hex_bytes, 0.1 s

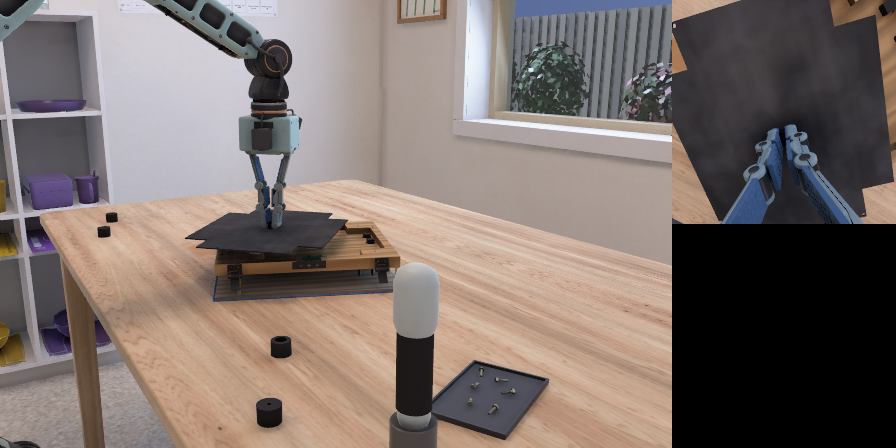R -121 269 1175, -1 100 0, 97 1 -23, 7. Base. Camera 375, 0 24 97, 100 1 0

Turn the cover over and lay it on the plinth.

80D8267FF7F48058E4FFF800800800
